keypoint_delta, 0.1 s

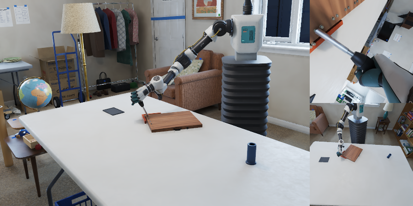R -185 561 1899, -91 38 16, -12 14 -98, 0, tips 35 64 102, 20 38 68, 6 37 68, -10 34 62, -23 34 57. Base. Camera 692, -1 29 96, 100 4 0

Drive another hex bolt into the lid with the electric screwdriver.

R504494501499495499499494499t500501499i501509489m499509489r500509490l499509496 B500500500
